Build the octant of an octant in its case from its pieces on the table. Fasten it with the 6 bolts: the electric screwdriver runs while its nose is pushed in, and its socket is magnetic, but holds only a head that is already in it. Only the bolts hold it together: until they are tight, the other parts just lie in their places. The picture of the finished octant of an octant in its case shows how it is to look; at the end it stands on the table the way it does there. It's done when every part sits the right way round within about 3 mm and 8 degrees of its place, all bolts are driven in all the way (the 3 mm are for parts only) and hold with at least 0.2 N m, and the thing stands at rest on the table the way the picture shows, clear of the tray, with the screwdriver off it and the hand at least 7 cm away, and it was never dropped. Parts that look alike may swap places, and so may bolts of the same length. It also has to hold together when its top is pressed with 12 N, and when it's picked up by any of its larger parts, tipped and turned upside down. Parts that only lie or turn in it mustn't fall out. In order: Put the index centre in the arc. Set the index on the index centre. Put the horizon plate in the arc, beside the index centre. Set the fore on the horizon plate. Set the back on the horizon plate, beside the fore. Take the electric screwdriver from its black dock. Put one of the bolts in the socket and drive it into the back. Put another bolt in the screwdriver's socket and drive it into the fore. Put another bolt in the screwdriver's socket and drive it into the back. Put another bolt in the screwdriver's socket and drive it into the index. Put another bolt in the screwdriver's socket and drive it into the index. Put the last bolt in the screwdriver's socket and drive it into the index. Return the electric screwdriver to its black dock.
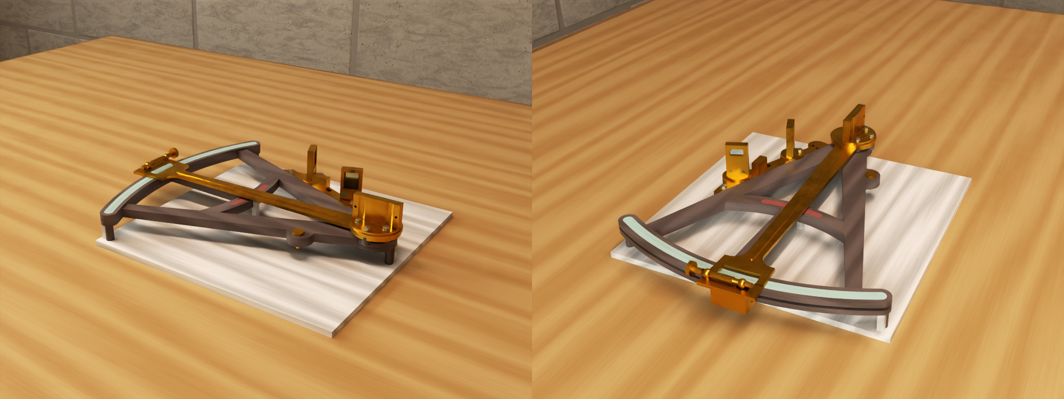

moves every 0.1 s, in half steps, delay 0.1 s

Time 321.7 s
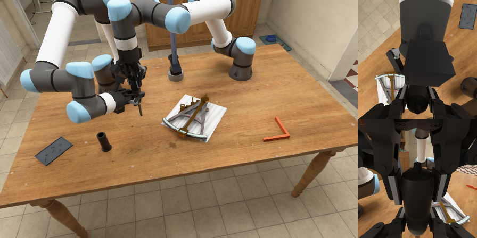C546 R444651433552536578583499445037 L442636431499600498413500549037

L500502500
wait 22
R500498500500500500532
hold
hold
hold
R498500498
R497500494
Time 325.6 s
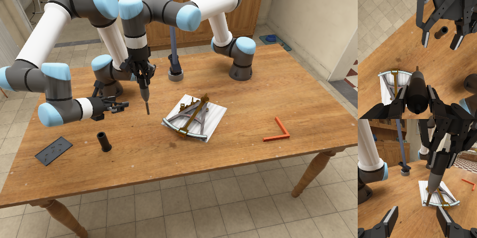C546 R425653420552547571584489446071 L452635433499600498413500549037

R419544485465496503494 L572484518
R419546485467496506500 L571484516
R419546485467496508493 L567484515
R421546485468496510500 L564488517502500498500
R419546485468496510493 L558488516
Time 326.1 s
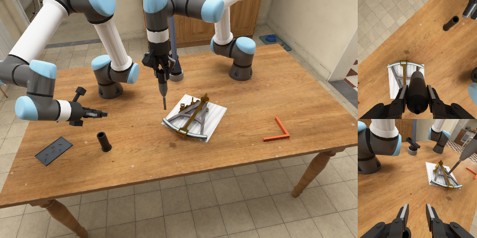C546 R402665415549567556585476454033 L472632438499600499413500549037

R420546483468496512500 L547490512
R420546481470496514494 L533492511
R422546481472496516500 L524494505
R420546481472496516495 L514496502
R418546481471496518500
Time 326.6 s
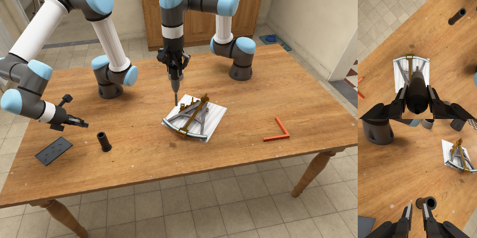C546 R380678410540584536589473464020 L484630441500600500413500549037

R420544483473498521500
R417544485475498521500
R417544485477498523500
R417546485479498523500
R417546485479498523503
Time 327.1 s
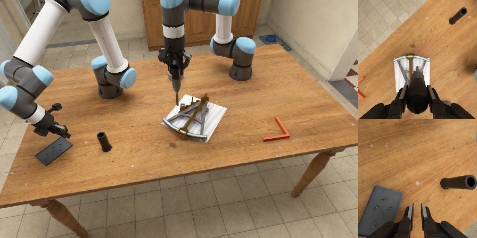C546 R357690405524596516594481471015 L484630441500600500413500549037

R420548483480500526500
R427548486483500524494
R439548490485500520500
R455542492490500517500
R471536494492500513500
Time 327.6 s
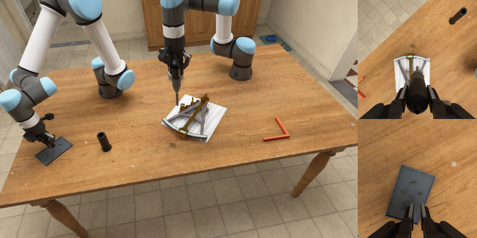C546 R336703401505600501596496474012 L484630441500600500413500549037

R484528496
R494518497497500504500
R498508498
hold
R500502500
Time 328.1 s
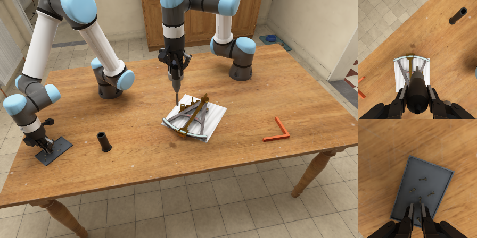C546 R332709400499600497596501474012 L484630441500600500413500549037

hold
R500500500
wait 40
R502500500
R506500501
R508502501500498500500
